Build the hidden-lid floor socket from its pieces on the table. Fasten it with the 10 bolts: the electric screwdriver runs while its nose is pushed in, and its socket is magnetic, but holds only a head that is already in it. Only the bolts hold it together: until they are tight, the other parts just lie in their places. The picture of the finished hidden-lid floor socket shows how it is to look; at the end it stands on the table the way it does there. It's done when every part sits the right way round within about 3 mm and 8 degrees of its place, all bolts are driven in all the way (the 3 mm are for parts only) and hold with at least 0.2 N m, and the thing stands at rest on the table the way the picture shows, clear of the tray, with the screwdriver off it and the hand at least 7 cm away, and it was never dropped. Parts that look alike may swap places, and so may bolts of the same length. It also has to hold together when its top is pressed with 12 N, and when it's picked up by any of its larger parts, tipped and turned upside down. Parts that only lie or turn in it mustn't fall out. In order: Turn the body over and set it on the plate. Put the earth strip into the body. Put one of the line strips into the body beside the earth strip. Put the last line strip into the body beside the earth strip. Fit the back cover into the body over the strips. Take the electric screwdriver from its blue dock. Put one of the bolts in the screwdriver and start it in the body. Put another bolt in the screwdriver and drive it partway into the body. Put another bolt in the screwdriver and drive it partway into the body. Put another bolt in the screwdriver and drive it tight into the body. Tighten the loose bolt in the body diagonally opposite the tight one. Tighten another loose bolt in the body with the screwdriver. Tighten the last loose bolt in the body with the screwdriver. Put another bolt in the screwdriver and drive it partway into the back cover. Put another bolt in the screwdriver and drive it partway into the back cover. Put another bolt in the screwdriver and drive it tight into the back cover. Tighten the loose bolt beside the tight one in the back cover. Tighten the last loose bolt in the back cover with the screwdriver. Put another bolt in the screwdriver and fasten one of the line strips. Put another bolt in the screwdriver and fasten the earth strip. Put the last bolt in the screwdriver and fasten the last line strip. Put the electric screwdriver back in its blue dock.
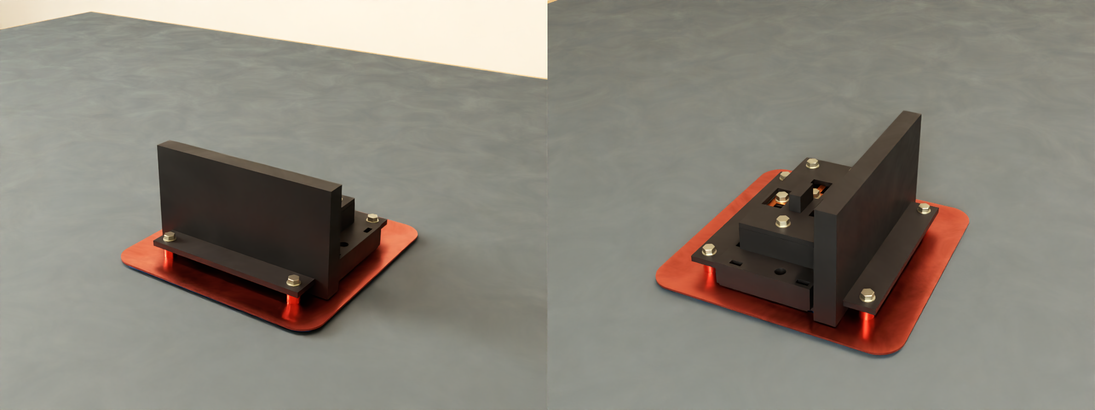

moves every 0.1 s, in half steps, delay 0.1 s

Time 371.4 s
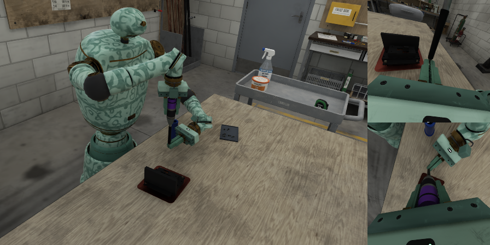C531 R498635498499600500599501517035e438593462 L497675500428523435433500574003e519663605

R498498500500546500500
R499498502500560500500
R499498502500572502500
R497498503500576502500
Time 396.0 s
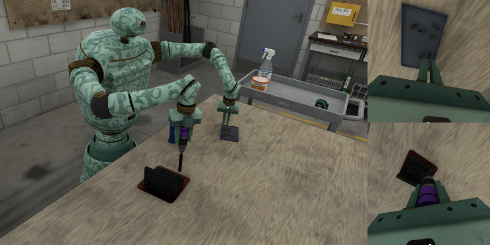C531 R512648468499600500592501539035e443611463 L571688579500600501402499519008e545604639

R510516498500482498500
R502510501
R499504502
R498502500
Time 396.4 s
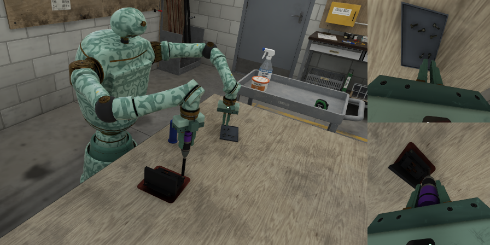C531 R515652467499600500584501554035e445615464 L571688579499600501402499519008e545604639

R498500500
hold
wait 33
R498498500
R498504500
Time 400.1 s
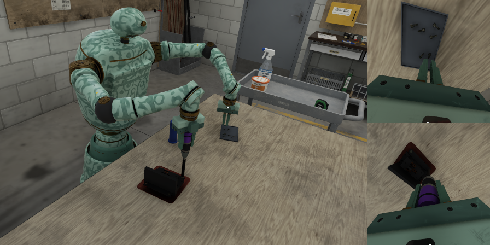C531 R515653467499600500585501553035e445615464 L571688579499600501402499519008e545604639

R498508500
R499510502
R499512502
R498512500
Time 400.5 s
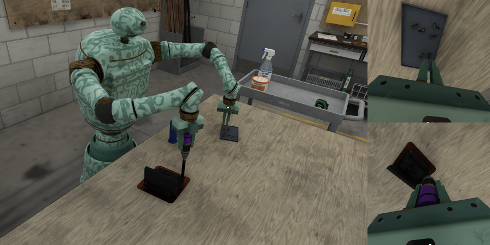C531 R515654467499600500585501553035e445616464 L571688579499600501402499519008e545604639

R500510500
R500510500
R498508500
R498510500
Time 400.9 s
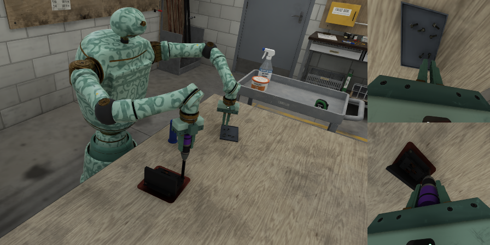C531 R515655467499600500585501553035e445617464 L571688579499600501402499519008e545604639

hold
R500510500
R498510500
R498510500
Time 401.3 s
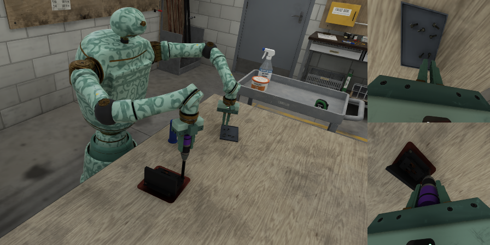C531 R515656467499600500585501553035e445617464 L571688579499600501402499519008e545604639

R498512500
hold
R500512500
R500512500
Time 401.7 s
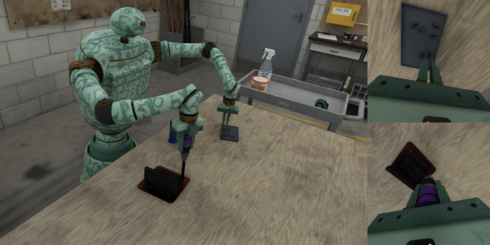C531 R515656467499600499585501553035e445618464 L571688579500600501402499519008e545604639

hold
R498512500
hold
R500512500
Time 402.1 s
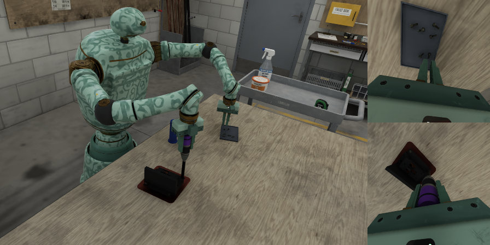C531 R515656467499600499585501553035e445618464 L571688579499600501402499519008e545604639

R500512500
hold
R498512500
hold
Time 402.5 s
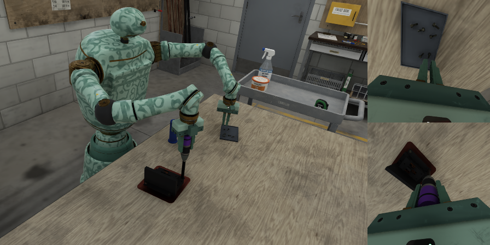C531 R515656467499600499585501553035e445618464 L571688579500600501402499519008e545604639

hold
hold
hold
Re495488495
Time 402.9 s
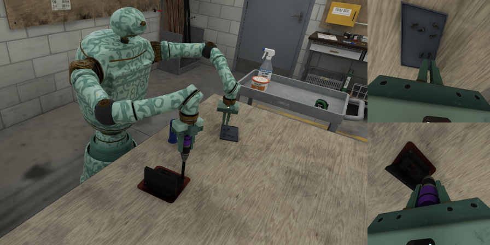C531 R515656467499600499584501554035e445618464 L571688579500600501402499519008e545604639

hold
R500512500
hold
hold
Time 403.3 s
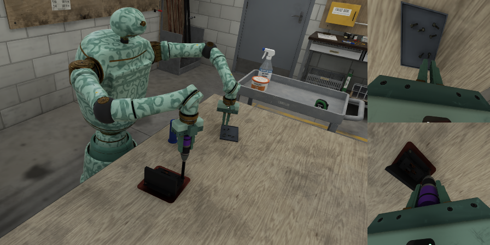C531 R515656467499600499585501553035e444616464 L571688579500600501402499519008e545604639

hold
R498510500
R498506500
R498500500
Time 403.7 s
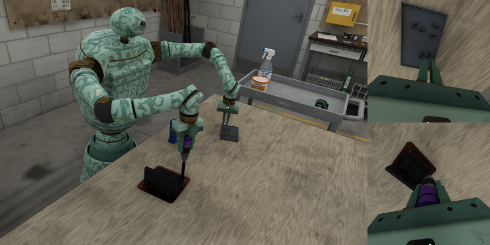C531 R515656467499600499585501553035e444616464 L571688579500600501402499519008e545604639

R498492500
R498482500
R498468500
R498446500
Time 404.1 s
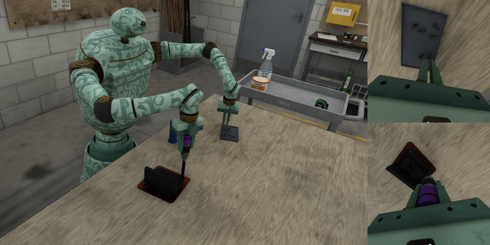C531 R515655467499600500585501553035e444614463 L571688579499600501402499519008e545604639

R498436500
R496432499500502500500
R486430495500508500500
R468440490500520500500
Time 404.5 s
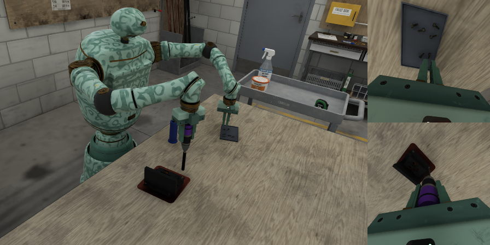C531 R514642466499600500585501553035e445606464 L571688579499600501402499519008e545604639

R448456484500530500500
R428472477500542500500
R414484472500552502500
R410490472502558501500
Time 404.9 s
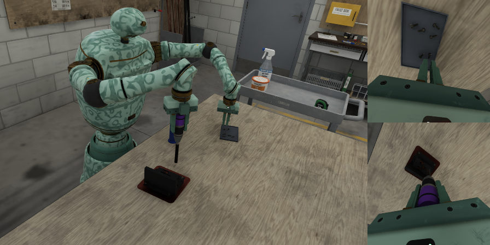C531 R504633463499600500594501533035e435598460 L571688579499600501402499519008e545604639

R413492475502558500500
R420500477500552502500
R433512480500542502500
R453530485500530502500
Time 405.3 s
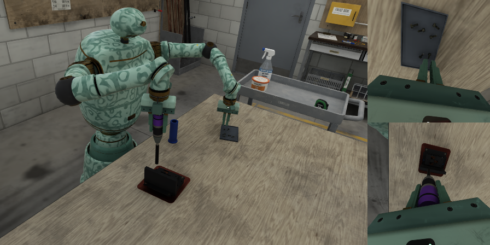C531 R485632458499600500600501493035e417595454 L571688579499600501402499519008e545604639

R471544491500516502500
R486556495500508500500
R495560497
R498554500500500500500
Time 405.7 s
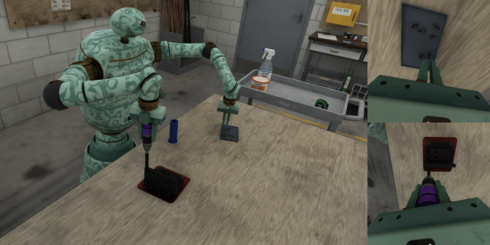C531 R478639456499600501598501478035e409600452 L571688579499600501402499519008e545604639

R499542502
R499526502
R498512500
R498504500
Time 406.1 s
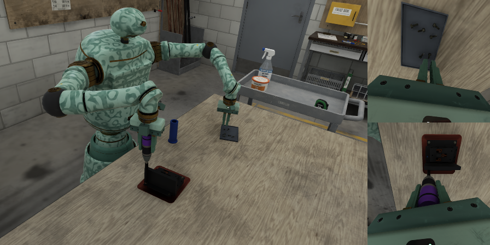C531 R478651456499600501598501478035e408605452 L571688579499600501402499519008e545604639

R498502500
R498502500
hold
hold
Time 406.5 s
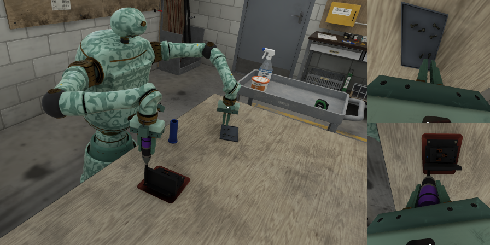C531 R478653455499600501598501478035e408606452 L571688579499600501402499519008e545604639

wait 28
R500500502
R500506502
R499510502
R498510500
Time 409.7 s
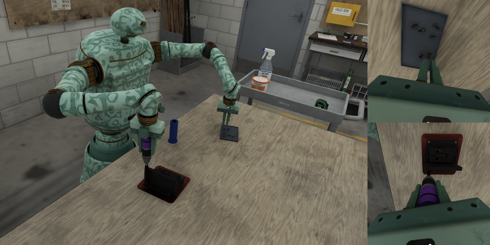C531 R478654456499600501598501478035e408607452 L571688579499600501402499519008e545604639

R498512500
hold
hold
R500508500
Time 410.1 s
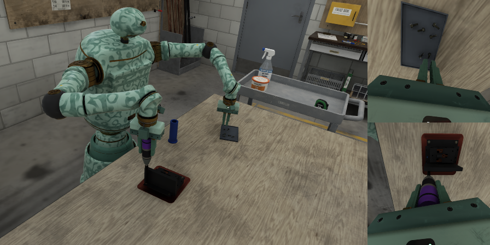C531 R478655456499600501598501478035e408607452 L571688579499600501402499519008e545604639

R498508500
R498510500
hold
R500510500
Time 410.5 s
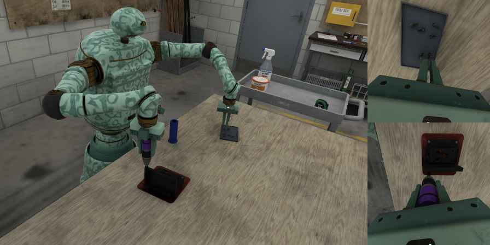C531 R478655456499600501598501478035e408607452 L571688579499600501402499519008e545604639

hold
R498510500
hold
R498510499
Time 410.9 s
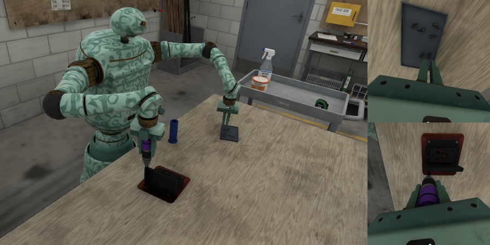C531 R478656456499600501598501478035e408608452 L571688579499600501402499519008e545604639

R498512500
hold
hold
hold
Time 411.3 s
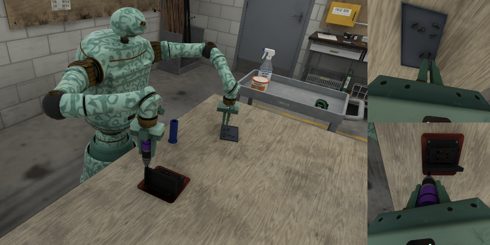C531 R478656456499600500598501478035e408608452 L571688579500600501402499519008e545604639

R500512498
hold
hold
R498512500
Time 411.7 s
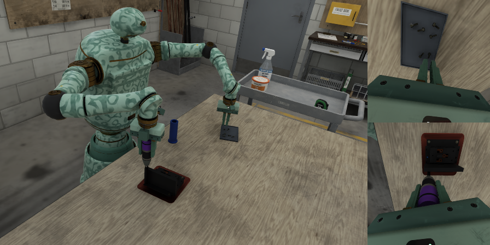C531 R478656456499600501598501478035e408608452 L571688579500600501402499519008e545604639

hold
hold
hold
hold
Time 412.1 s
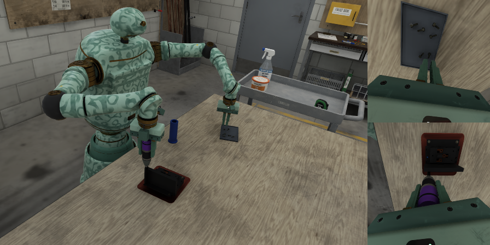C531 R478656456499600501598501478035e408608452 L571688579500600501402499519008e545604639

hold
Re500526500
hold
hold
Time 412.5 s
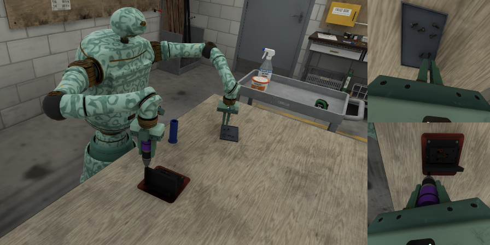C531 R478656456499600501598501478035e408610452 L571688579499600501402499519008e545604639

hold
hold
hold
hold
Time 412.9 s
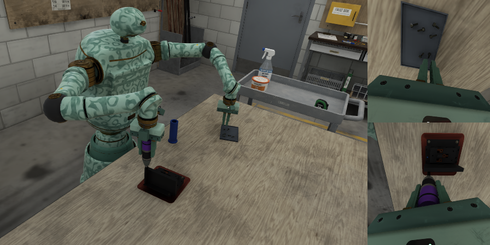C531 R478656456499600501598501478035e408611452 L571688579499600501402499519008e544604639

hold
hold
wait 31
R498506500 L500504498
R498500500 L500510498
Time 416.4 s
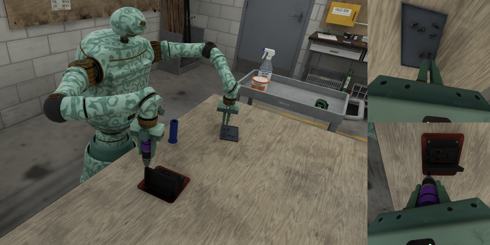C531 R478656456499600501598501478035e408611452 L571688579500600501402499519008e544604639

R498494500 L500516498500498500500
R498486500 L500518498
R498470500 L500518500
R500446500 L500514502
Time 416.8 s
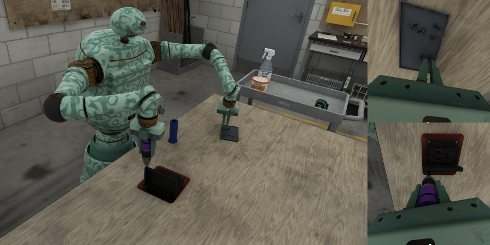C531 R478655456499600501598501478035e408610452 L571691578499600501402499518008e545606638

R500430502 L499512502
R500420502 L498510500
R500426502 L500508500
R500440500
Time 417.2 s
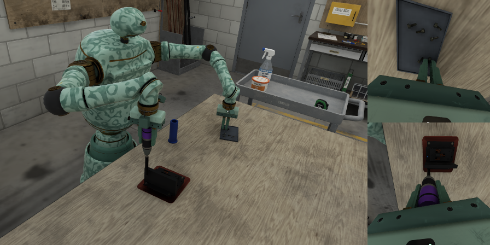C531 R478641456499600501598501478035e410603452 L571694578499600501402499518008e545608637

R500466500
R500486500
hold
hold
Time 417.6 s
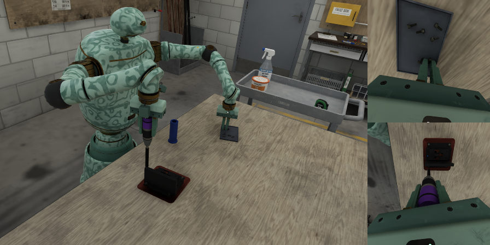C531 R478633456499600501598501478035e411598453 L571694578499600501402499518008e545608637

L498500500500500500492
hold
hold
hold
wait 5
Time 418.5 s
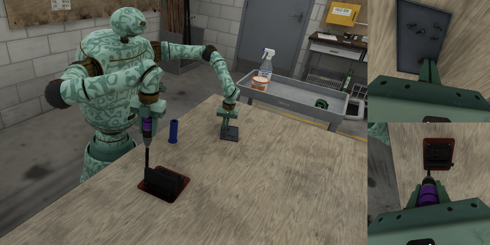C531 R478633456499600501598501478035e411598453 L571694578499600501402499518003e545608637

hold
hold
hold
hold
hold
hold
hold
hold
hold
hold
hold
L500500502
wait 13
R501496504500502500500 L498498500
R502496508500506500500 L498490500
R506494515500512500500 L495480495499500502500
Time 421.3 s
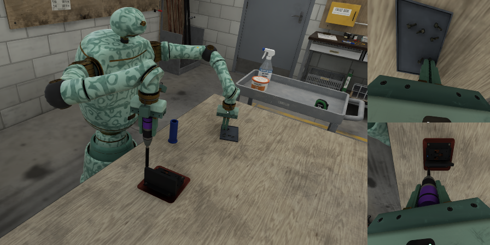C531 R479633456499600501597501477035e411598453 L571694578499600501402499518003e545608637

R510490524500518500500 L486470485494504508500
R515488533500526500500 L469470469485508514500
R519490541500534500500 L448474451477512522500
R523488548500540500500 L432480435468516529500
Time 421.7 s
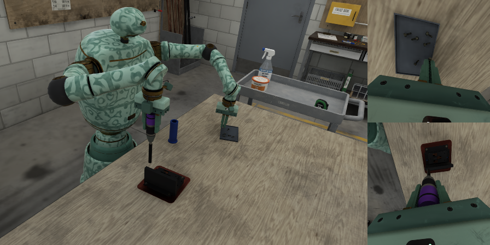C531 R481632461499600501593502464035e413596454 L567689575494600496402495521003e545607638

R526486553500546498500 L422484423463518534500
R528484559500548498500 L418486414458520536500
R528482561502548500500 L418486414455520534500
R528482559502548500500 L418486416455516532500
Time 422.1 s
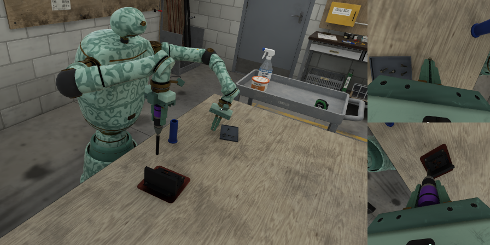C531 R486630473500600501576501435035e419589456 L552685559469591474409480538003e545613637

R528482559500548500500 L420486415455516532500
R528484561500548500500 L418486414452516531500
R528486559500548500500 L418484414450512529500e481590474
R524488554500544500500 L418480414448510530500e470610471
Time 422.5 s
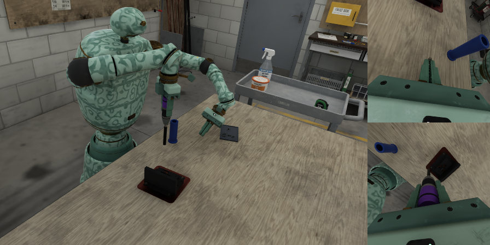C531 R493627488500600501544501410035e427582462 L533682538443565450422477558003e544626633

R520492546500538498500 L420478415448510530500e457618460
R516500537500532498500 L421478417449508528500e442618451
R512506530502524500500 L421480417449506526500e425614441
R507510521502516500500 L422482421449502526500e413604434
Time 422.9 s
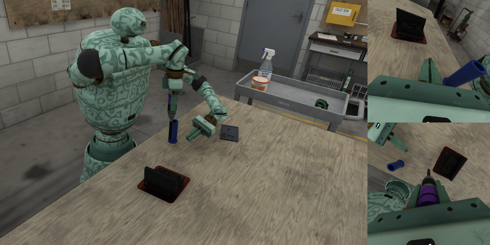C531 R498627498500600501518501402035e433576467 L516678520429530437431486571003e535649624

R505516511500508500500 L425484426453500525500e405588427
R501518506 L434486435462500520500e407566427
R499514502 L442488445472500513500e421542436
R498508500 L454492458484498508500
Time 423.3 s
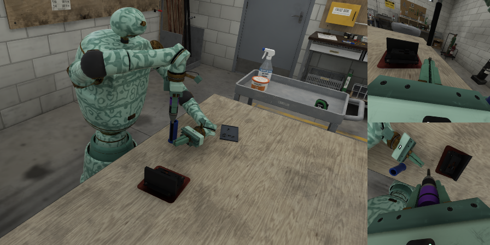C531 R499630500500600501513501401035e436577468 L503675507425500434434497575003e516667609

R498504500 L473496476
R499502502 L487498489
L495498495
R498500500500502500500 L495498495
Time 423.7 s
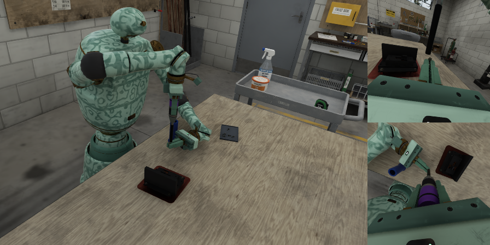C531 R499632500500600501513501401035e436578467 L497674500426493433433500574003e509670602

hold
R499498502 L498498499
hold
hold
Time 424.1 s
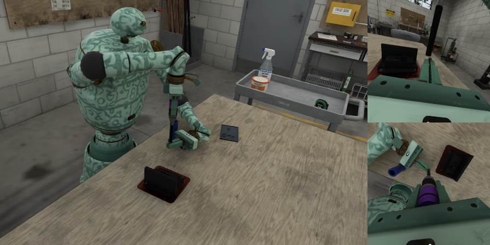C531 R499633500500600502512502401035e436578467 L496674499426493433433500574003e509670602

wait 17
R494498501
R490500502
R490502502
R490502502
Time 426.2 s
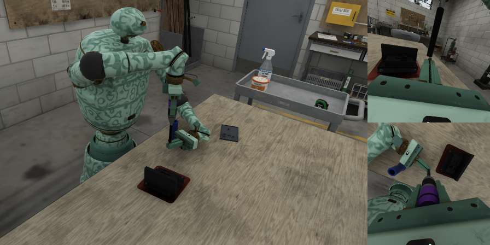C531 R498633500500600501512501401035e435578467 L496674499426493433433500574003e509670602

R494504501
R498504500
R498502500
R499500502 L498498500501502498500
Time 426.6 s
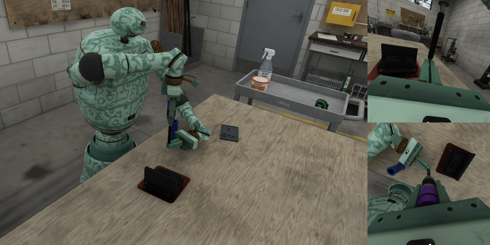C531 R497634500500600502512502401035e435579466 L496674499426493433433500574003e509670602

L499498502505500495500
R500498502 L501498504510500489500
L501498504516500481500
R500498502 L501496504519500479500
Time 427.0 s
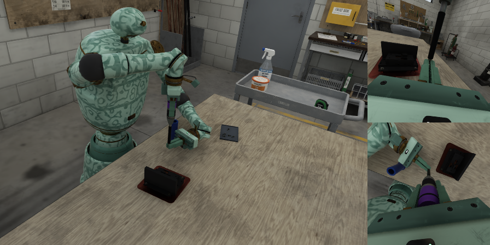C531 R497634500500600502512502401035e435579466 L496674500426502433433500574003e511669603

L501496504519500479500
L501496504516500481500
hold
L498496500501500498500
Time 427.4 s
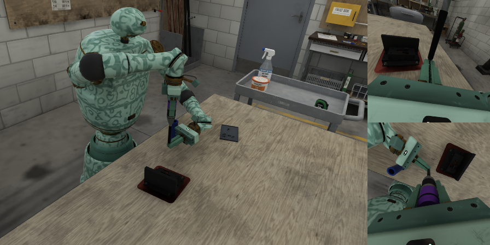C531 R497634501500600502512502401035e435579466 L497674500428522435433500574003e518664605

hold
hold
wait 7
R500500502500498498500
R500500502500486498500
